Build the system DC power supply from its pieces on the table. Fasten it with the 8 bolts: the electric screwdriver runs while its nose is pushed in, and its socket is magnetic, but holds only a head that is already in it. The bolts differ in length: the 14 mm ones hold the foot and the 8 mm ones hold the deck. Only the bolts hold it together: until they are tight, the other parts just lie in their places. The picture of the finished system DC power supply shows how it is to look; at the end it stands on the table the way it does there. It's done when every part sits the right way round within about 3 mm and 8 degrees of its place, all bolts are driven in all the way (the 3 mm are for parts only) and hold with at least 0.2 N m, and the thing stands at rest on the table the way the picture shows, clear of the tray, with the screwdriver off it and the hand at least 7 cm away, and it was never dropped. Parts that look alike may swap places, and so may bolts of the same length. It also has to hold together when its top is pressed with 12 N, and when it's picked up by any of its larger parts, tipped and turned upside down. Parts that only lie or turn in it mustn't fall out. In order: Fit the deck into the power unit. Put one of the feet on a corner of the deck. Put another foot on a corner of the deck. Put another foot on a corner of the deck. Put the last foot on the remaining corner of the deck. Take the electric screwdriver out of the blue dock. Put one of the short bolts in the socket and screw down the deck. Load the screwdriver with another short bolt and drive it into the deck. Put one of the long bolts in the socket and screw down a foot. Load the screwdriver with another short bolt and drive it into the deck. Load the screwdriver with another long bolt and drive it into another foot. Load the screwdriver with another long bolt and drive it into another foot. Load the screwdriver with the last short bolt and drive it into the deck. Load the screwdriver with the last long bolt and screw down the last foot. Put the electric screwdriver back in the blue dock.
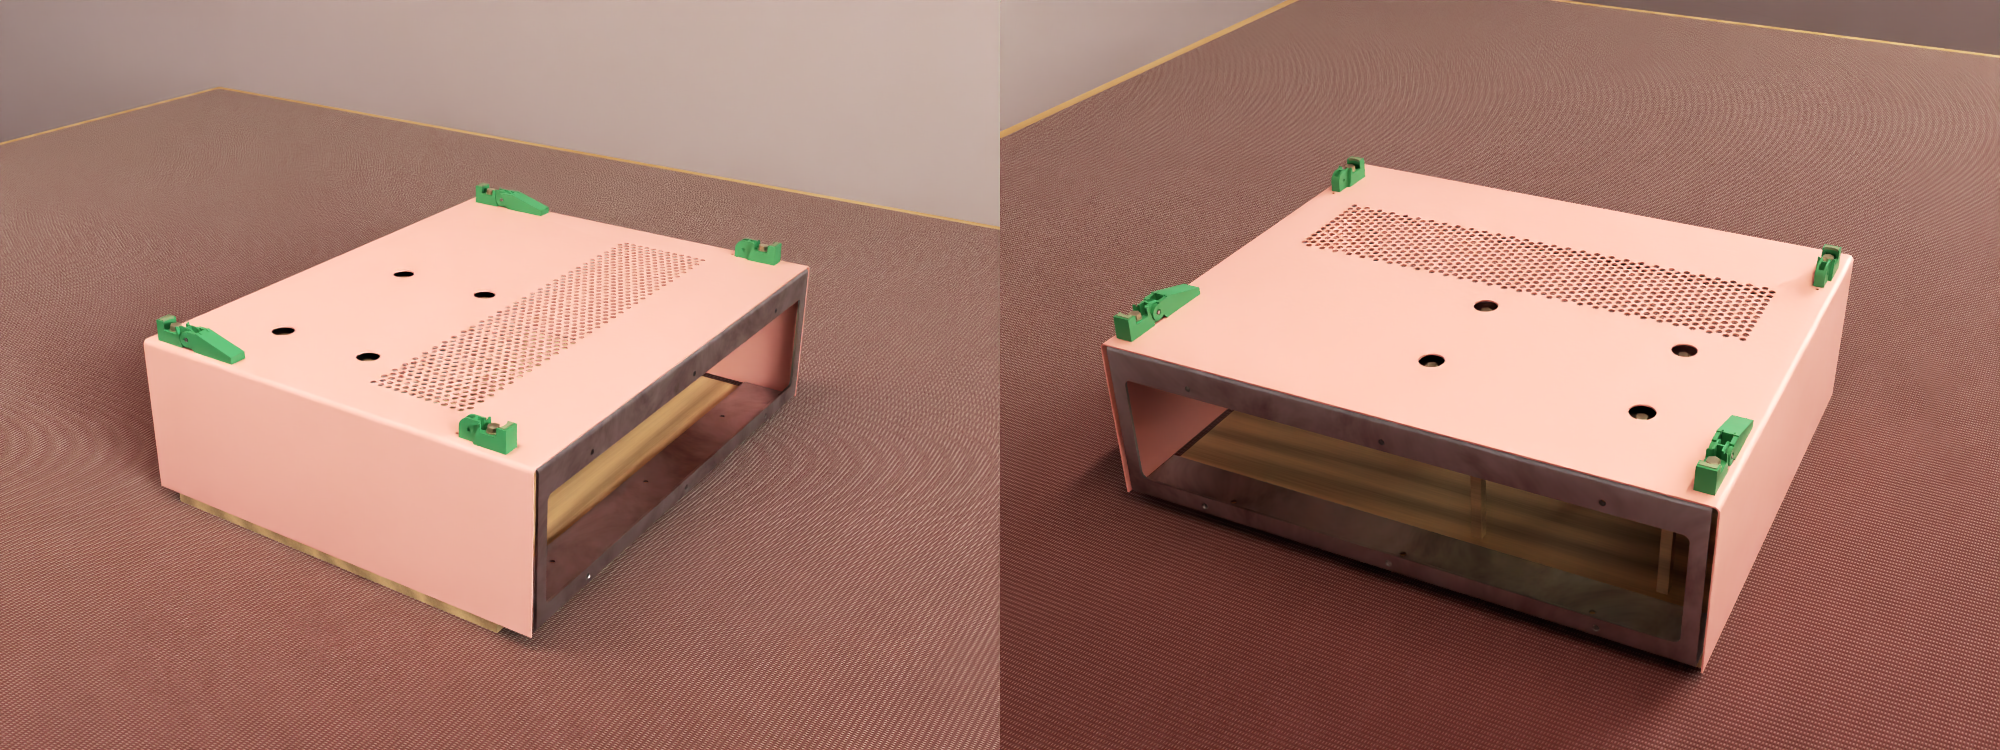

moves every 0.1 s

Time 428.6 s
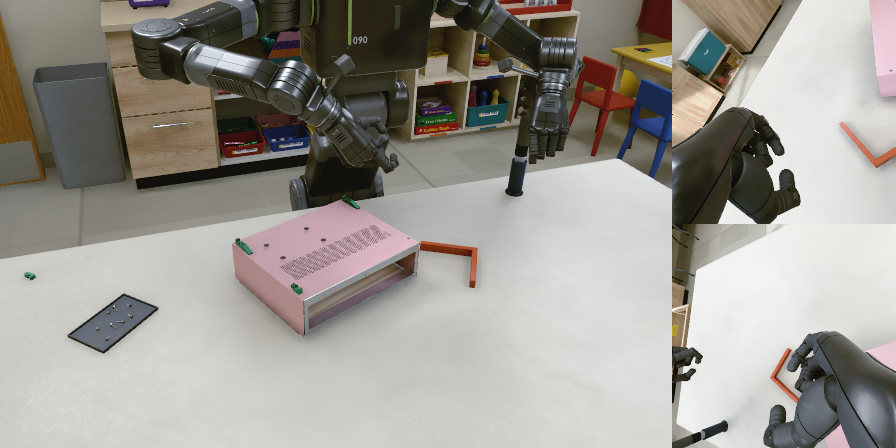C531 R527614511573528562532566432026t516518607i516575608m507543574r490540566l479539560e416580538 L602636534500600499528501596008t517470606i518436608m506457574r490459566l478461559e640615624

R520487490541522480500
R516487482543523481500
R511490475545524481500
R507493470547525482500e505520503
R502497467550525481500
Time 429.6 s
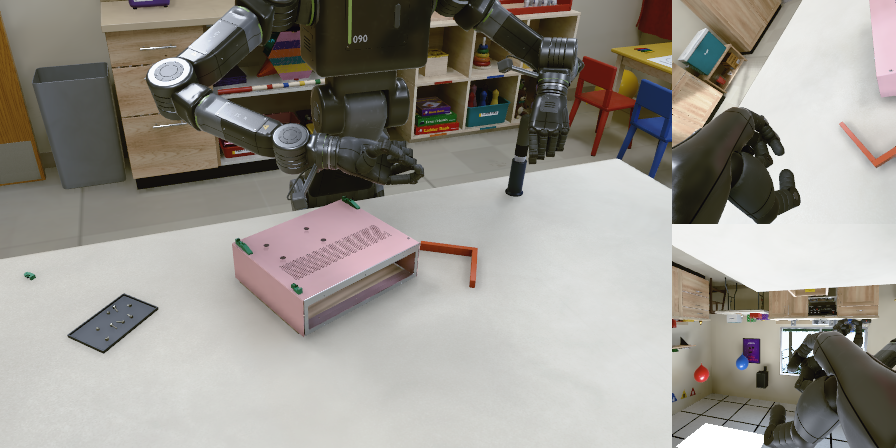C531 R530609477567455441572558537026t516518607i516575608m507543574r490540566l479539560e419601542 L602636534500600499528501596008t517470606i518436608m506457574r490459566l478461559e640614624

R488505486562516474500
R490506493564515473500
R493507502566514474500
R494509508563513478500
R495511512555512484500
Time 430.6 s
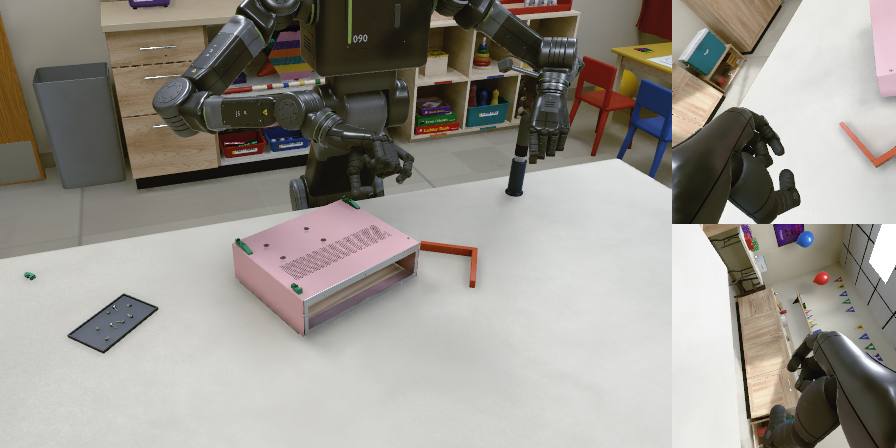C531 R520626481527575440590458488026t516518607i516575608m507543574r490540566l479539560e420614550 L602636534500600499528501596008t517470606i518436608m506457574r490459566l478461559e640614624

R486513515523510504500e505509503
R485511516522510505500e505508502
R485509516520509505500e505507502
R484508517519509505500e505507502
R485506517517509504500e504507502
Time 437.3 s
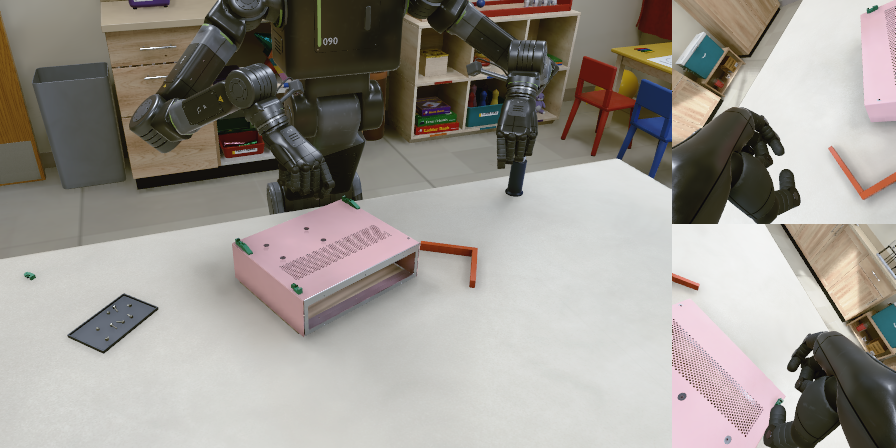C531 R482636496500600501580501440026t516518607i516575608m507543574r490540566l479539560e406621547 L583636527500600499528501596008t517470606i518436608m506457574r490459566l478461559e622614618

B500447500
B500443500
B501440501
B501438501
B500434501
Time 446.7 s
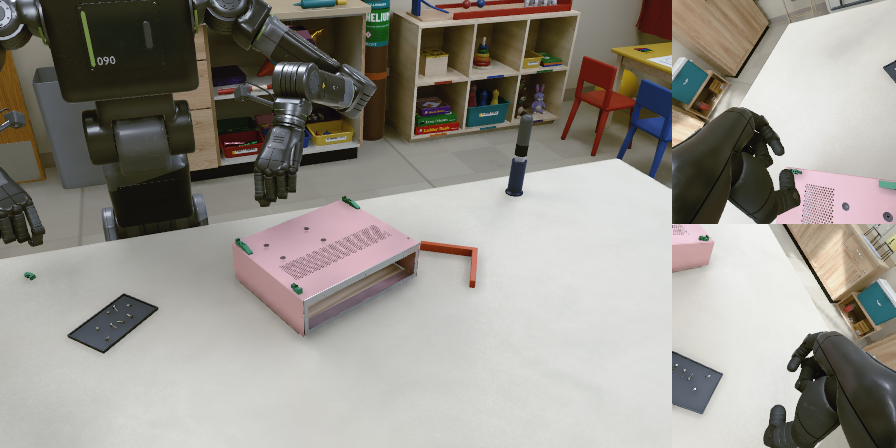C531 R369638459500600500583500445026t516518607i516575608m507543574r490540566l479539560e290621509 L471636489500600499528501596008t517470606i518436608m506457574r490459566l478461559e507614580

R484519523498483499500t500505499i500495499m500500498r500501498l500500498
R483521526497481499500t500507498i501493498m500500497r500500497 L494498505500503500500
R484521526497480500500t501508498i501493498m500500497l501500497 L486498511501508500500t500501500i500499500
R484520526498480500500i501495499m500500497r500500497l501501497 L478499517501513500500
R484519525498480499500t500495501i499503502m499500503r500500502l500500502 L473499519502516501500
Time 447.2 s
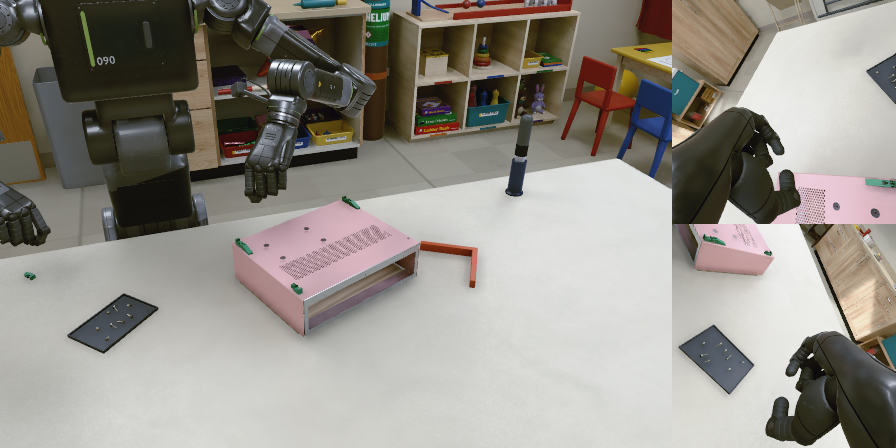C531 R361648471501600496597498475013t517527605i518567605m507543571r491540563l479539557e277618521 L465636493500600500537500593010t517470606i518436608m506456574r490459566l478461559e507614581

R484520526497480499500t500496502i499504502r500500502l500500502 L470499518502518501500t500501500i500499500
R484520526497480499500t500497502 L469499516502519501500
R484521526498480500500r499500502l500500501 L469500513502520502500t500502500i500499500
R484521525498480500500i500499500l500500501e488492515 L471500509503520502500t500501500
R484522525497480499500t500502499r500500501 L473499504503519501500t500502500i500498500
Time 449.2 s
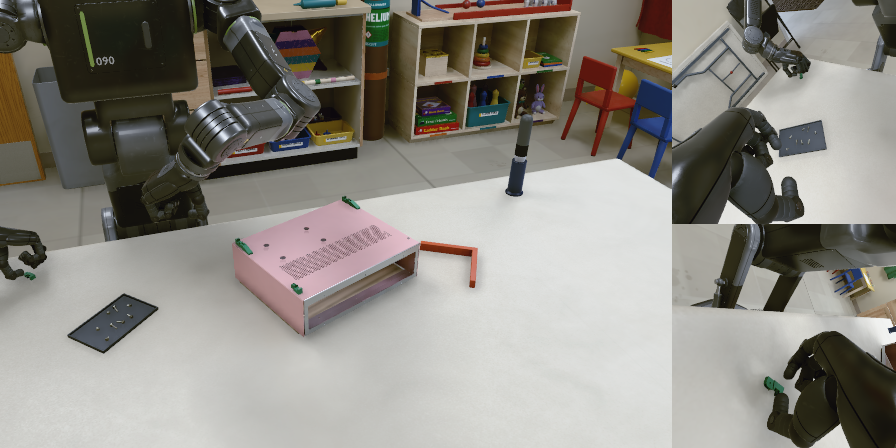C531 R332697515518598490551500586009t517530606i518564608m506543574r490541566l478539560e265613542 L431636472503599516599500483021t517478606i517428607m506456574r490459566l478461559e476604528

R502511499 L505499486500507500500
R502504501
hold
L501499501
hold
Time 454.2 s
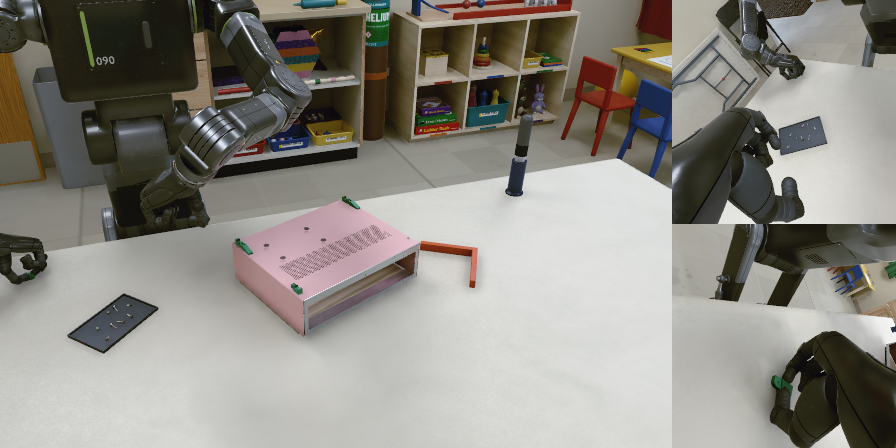C531 R332700514517598490551500586000t518536605i519557607m507544565r490542558l478541552e266615542 L432636468504599515597500477021t517478606i517428607m506456574r490459566l478461559e473599524

Rr500501499
hold
hold
hold
hold
hold
Rt500502500
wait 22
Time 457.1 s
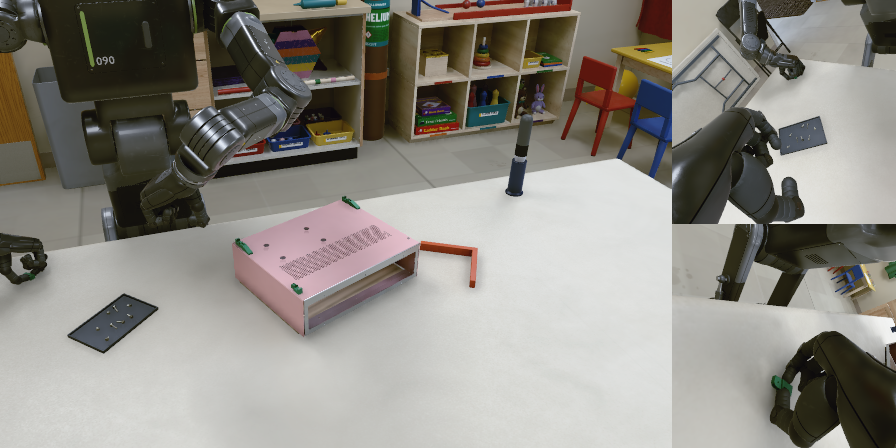C531 R332700514517598490551500586000t518536606i519557607m507544564r490542557l478541552e266615542 L432636468504599515597500477021t517478606i517428607m506456574r490459566l478461559e473599524

R500495500
R500488500
R500479501i501496499
R500473501
R501472501t500503499 L501499501
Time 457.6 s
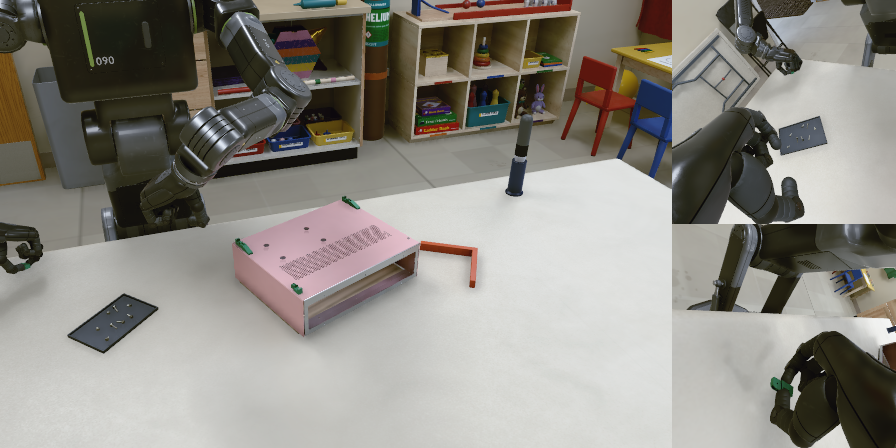C531 R332691514517598489551501586000t517536606i519555607m507544564r490542557l478541552e263610541 L432636468504599515597500477021t517478606i517428607m506456574r490459566l478461559e473599524

R501476501t501504499
R501484502
hold
Ri500497499
Rt500503498
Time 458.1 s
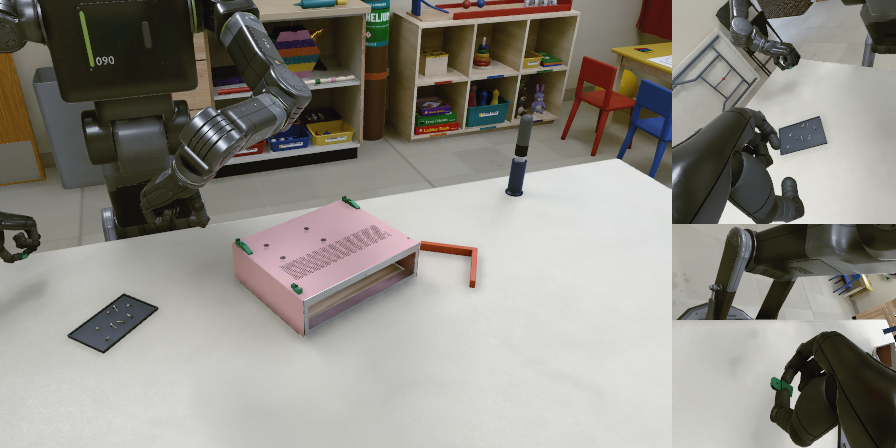C531 R332686515517598489551500586000t518537606i519555607m507544564r490542557l478541552e261605540 L432636468504599515597500477021t517478606i517428607m506456574r490459566l478461559e473599524

hold
Rt500503498i501496498
hold
hold
Ri500497499
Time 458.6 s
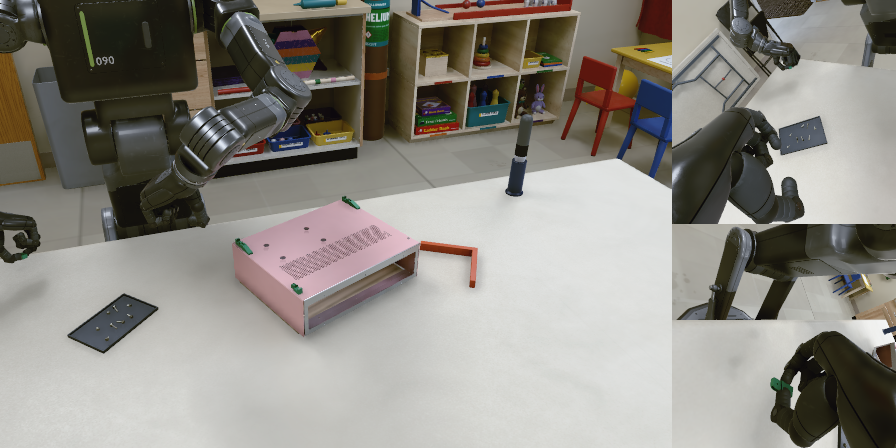C531 R332686515517598489551500586000t518537606i519554607m507544564r490542557l478541552e261605540 L432636468504599515597500477021t517478606i517428607m506456574r490459566l478461559e473599524

hold
hold
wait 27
Ri501496498
hold
hold
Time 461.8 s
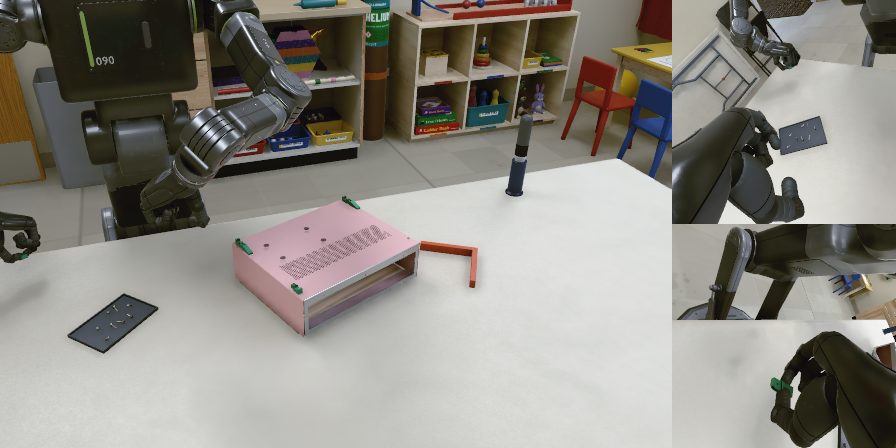C531 R332686515517598489551500586000t518537606i519554608m507544564r490542557l478541552e261605540 L432636468504599515597500477021t517478606i517428607m506456574r490459566l478461559e473599524

hold
hold
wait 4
B500502500
B500509500
R501498501 B500518500
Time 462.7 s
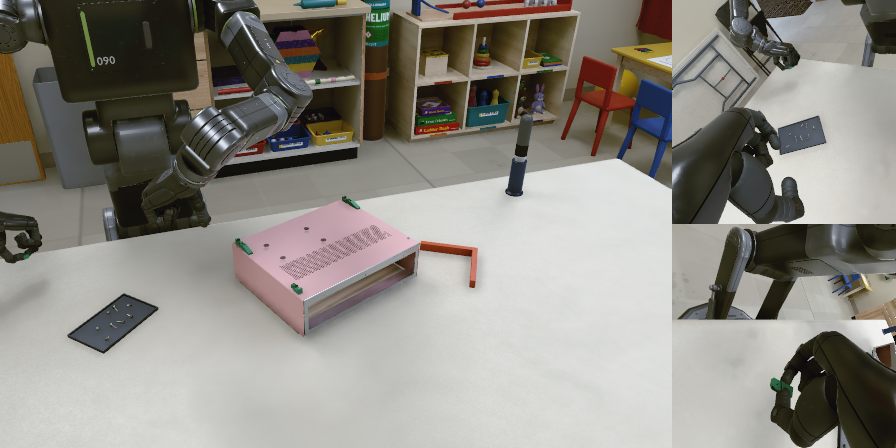C531 R333686515518598490551500586000t518537606i519554608m507544564r490542557l478541552e262605540 L434636469505599516597499477021t517478606i517428607m506456574r490459566l478461559e474599524

Ri500497498 B500528499
B500537499
B500545499
B500552500
B500557500
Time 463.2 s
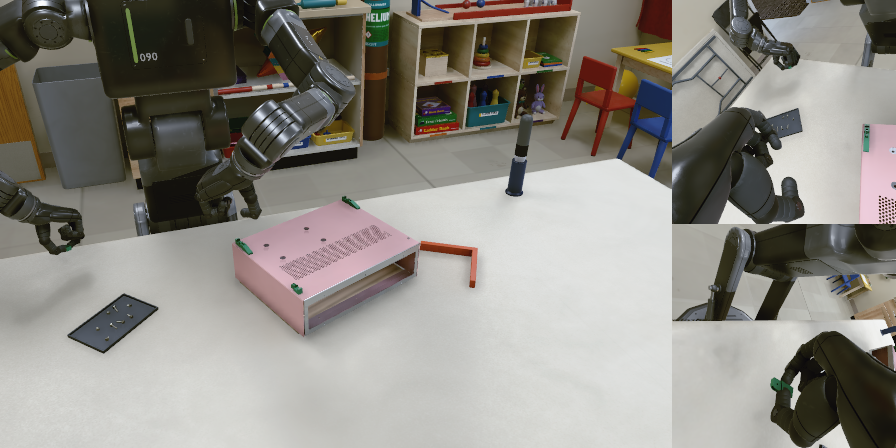C531 R356686523517598489551500586000t518537606i519554607m507544564r490542557l478541552e282605547 L456636476504599515597500477021t517478606i517428607m506456574r490459566l478461559e494599531

R499500500 B500564499
B500567499
B500569499
B500568499
B500568499
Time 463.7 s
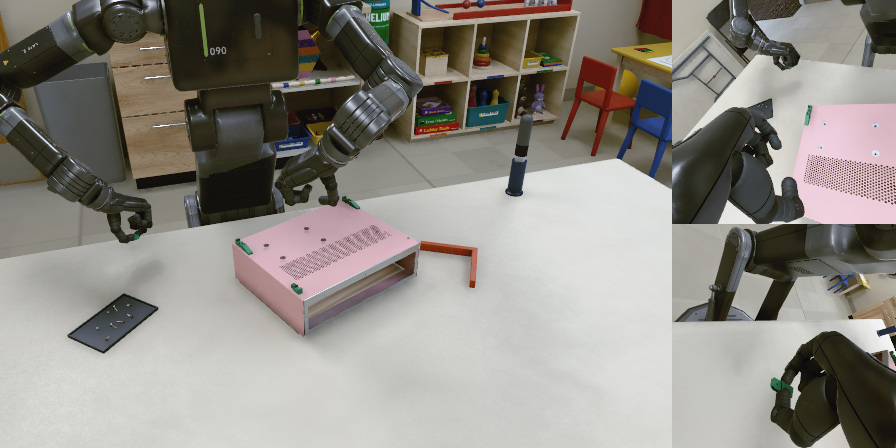C531 R390686535517598489551500586000t518537606i519554607m507544564r490542557l478541552e316605559 L490636488504599515597500476021t517478606i517428607m506456574r490459566l478461559e528599542

B500566499
B500563499
B500559499
B500553499
B500545499
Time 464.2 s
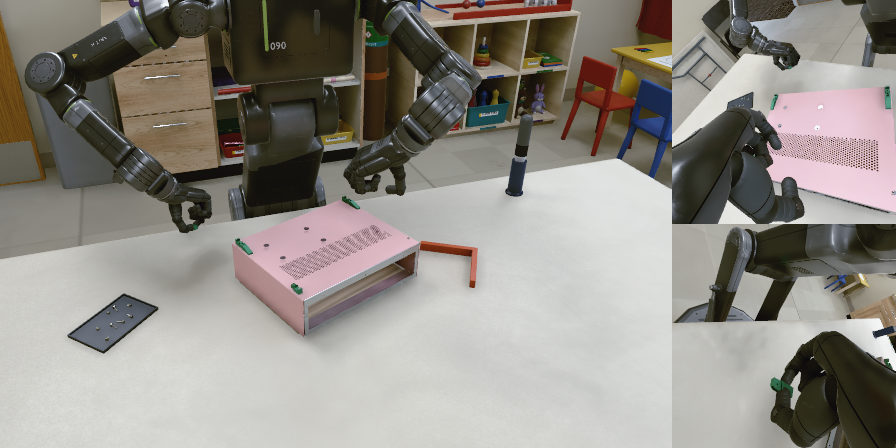C531 R420686545517598489552501586000t518537606i519554607m507544564r490542557l478541552e346605570 L520636498504599515597500476021t517478606i517428607m506456574r490459566l478461559e558599552

B500538500
B500529500
B500520500
B500510499
hold
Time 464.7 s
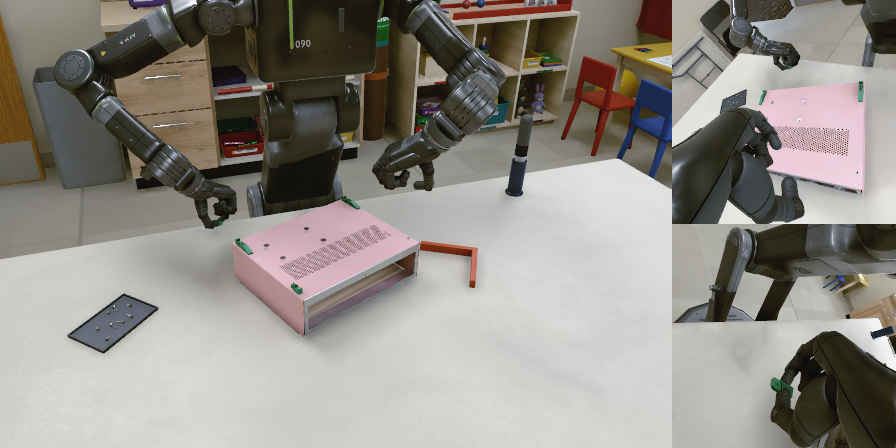C531 R431686549517598489552501586000t518537606i519554607m507544564r490542557l478541552e360605574 L531636501504599515597500476021t517478606i517428607m506456574r490459566l478461559e572599556

hold
hold
hold
hold
hold
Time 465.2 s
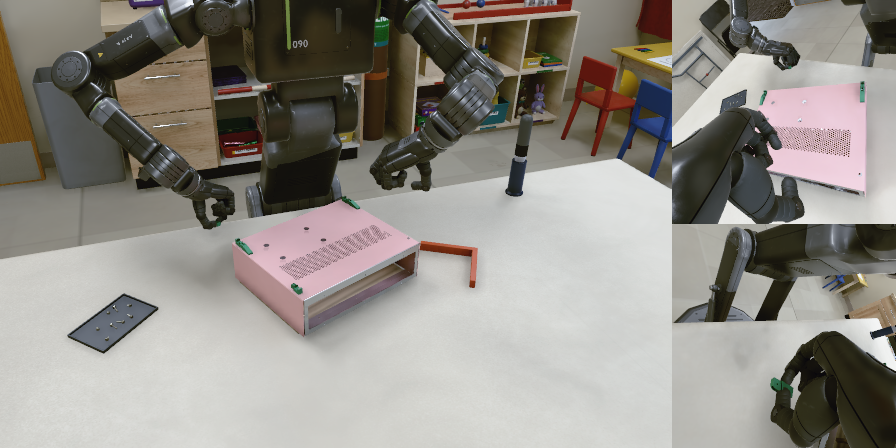C531 R430686548517598489552500586000t518537606i519554607m507544564r490542557l478541552e360605574 L530636501504599515597500476021t517478606i517428607m506456574r490459566l478461559e572599556

hold
hold
hold
hold
hold
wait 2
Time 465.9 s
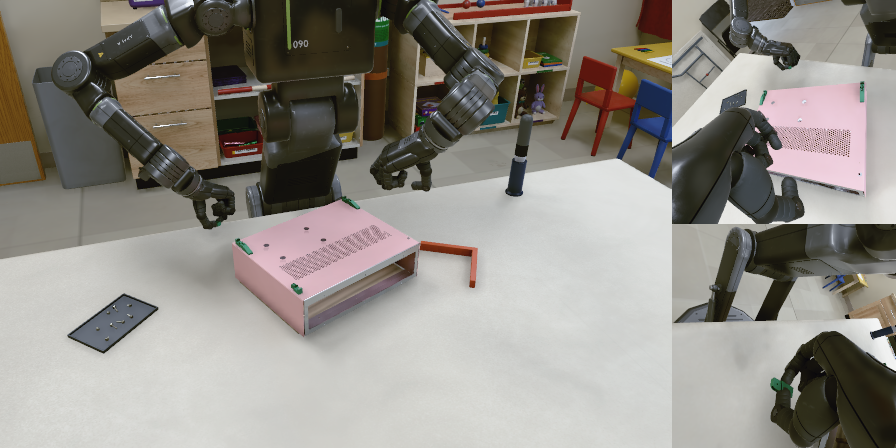C531 R430686548517598489552500586000t518537606i519554607m507544564r490542557l478541552e360605574 L530636501504599515597500476021t517478606i517428607m506456574r490459566l478461559e572599556

hold
hold
hold
hold
hold
hold
hold
hold
hold
Rt501503499
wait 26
Rt500504499
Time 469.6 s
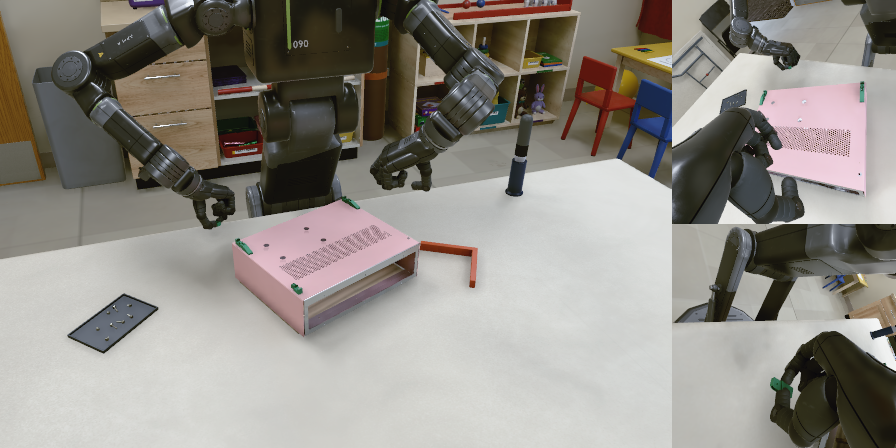C531 R430686548517598489552500586000t518537606i519554607m507544564r490542557l478541552e360605574 L530636501504599515597500476021t517478606i517428607m506456574r490459566l478461559e572599556

hold
hold
hold
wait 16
R503497499498499500500
R508492494495497499500
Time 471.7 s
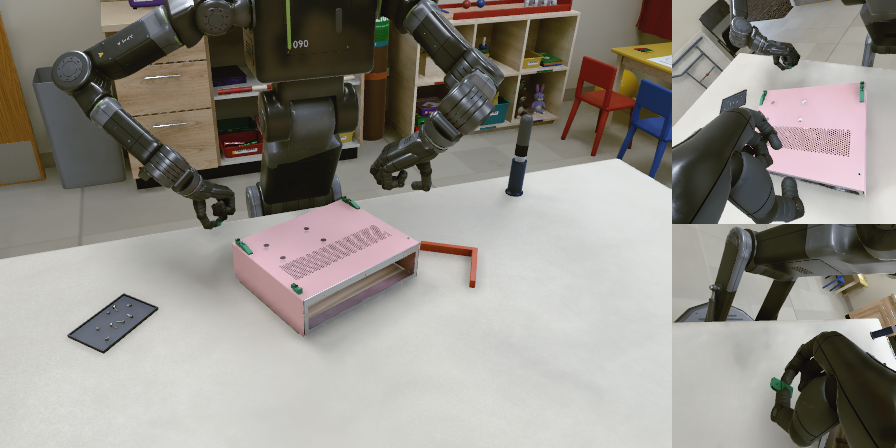C531 R431686548517598488551501586000t518537606i519554607m507544564r490542557l478541552e360605574 L530636501504599515597500476021t517478606i517428607m506456574r490459566l478461559e572599556

R514486488491494498500
R520480482487492498500
R524477478485491498500
R526476475484490497500
R528476473483490498500
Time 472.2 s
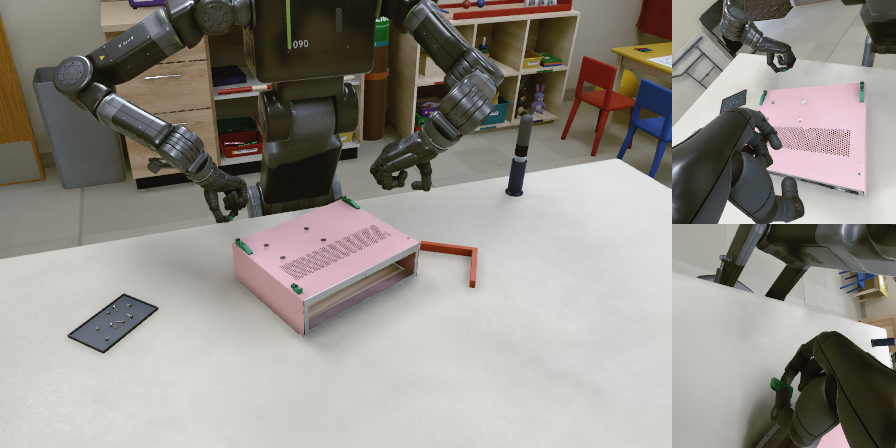C531 R441676538524592470539519590000t518537606i519554607m507544564r490542557l478541552e362608570 L530636501504599515597500476021t517478606i517428607m506456574r490459566l478461559e572599556

R531476471483491498500
R533476470483491499500
R534478469483491499500
R535479470483491500500
R537481470482492500500
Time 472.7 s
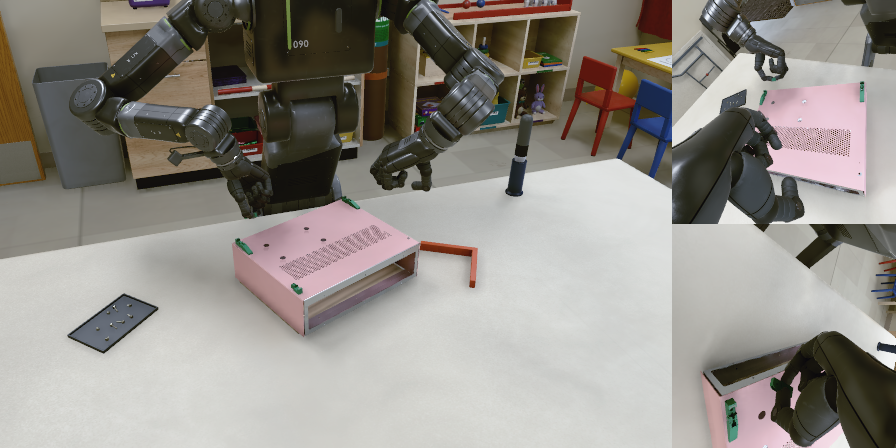C531 R458664521533580449525544586000t518537606i519554607m507544564r490542557l478541552e373619560 L530636501504599515597499476021t517478606i517428607m506456574r490459566l478461559e572599556

R538483471482492500500
R539486470482493501500e536521478
R540488470482493501500
R541488470482493501500
R540488471482494502500 L496498500500498500500
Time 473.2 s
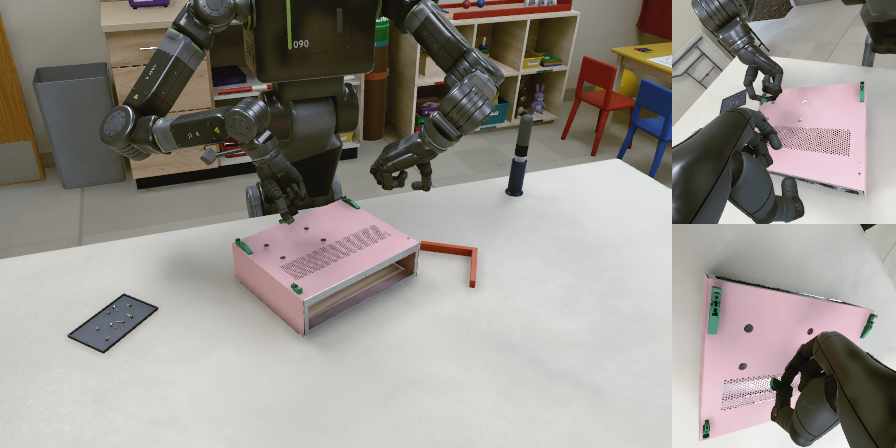C531 R479656505540561431514570570000t518537606i519554607m507544564r490542557l478541552e391628549 L530636501504599515597500476021t517478606i517428607m506456574r490459566l478461559e572599556

R540488473482495502500t501503498 L487497495499495499500e497494496
R539489475481495502500 L477496491498491499500
R539490475481495502500 L470495487498487498500
R538490477481496502500e535505488 L468497486499484498500
R538489479482497503500 L471498485500482498500e488497494
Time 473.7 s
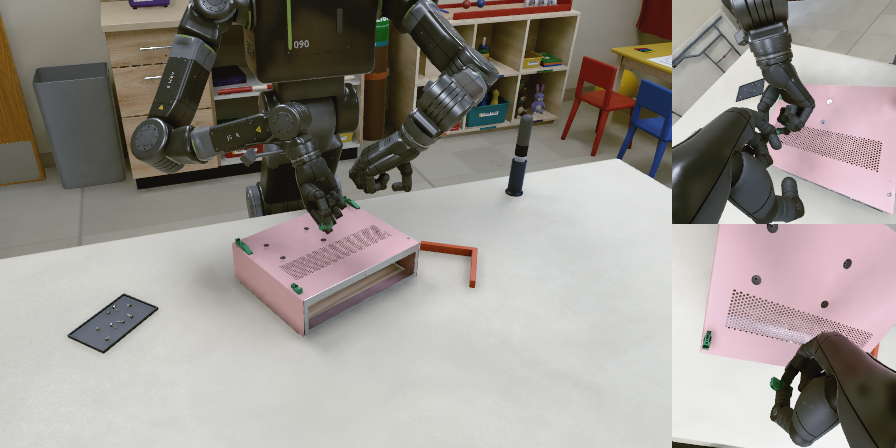C531 R499650491544538419506589545000t518537606i519554607m507544564r490542557l478541552e410631540 L519635495504599515600497493021t517478606i517428607m506456574r490459566l478461559e567597554

R534489483484498502500 L476500486500482499500
R527490487487498502500 L481500486499482500500
R517493493491499501500 L486500487499482500500
R507496497 L491501488499482500500
R502498501499500500500 L494504488500483500500
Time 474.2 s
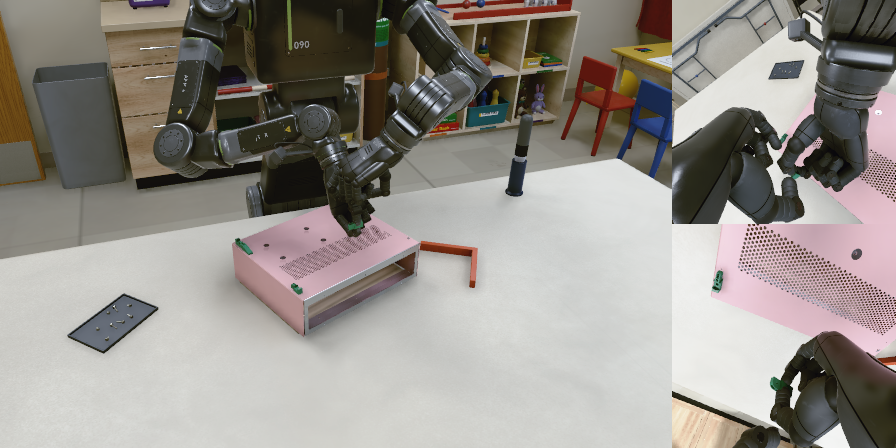C531 R511646485546523414502596527000t518537606i519554607m507544564r490542557l478541552e421631536 L510635488501599516597495525021t517478606i517428607m506456574r490459566l478461559e564598552

L497510489500485500500
L499515493499488500500
L500518498
L502515502
L501508503
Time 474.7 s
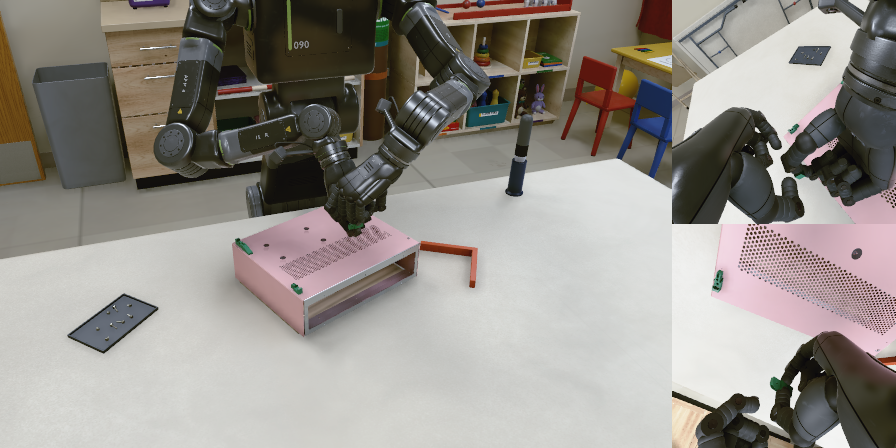C531 R511646485546523414502596526000t518537606i519554607m507544564r490542557l478541552e421631536 L509643484498599516591495541021t517478606i517428607m506456574r490459566l478461559e564602554

hold
hold
Rt500503498
Ri501497499
hold
hold
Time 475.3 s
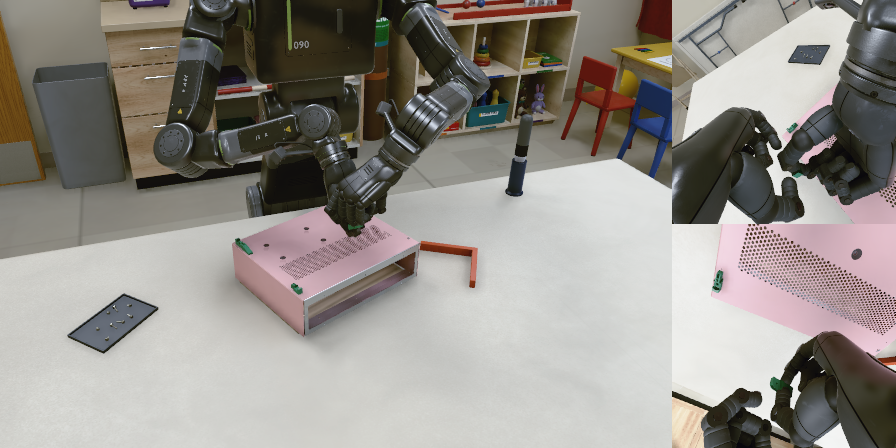C531 R511646485545523414502596527000t518537605i519554607m507544564r490542557l478541552e421631536 L509643484498599515591495541021t517478606i517428607m506456574r490459566l478461559e564602554

R500499501
Rt500503499
hold
hold
hold
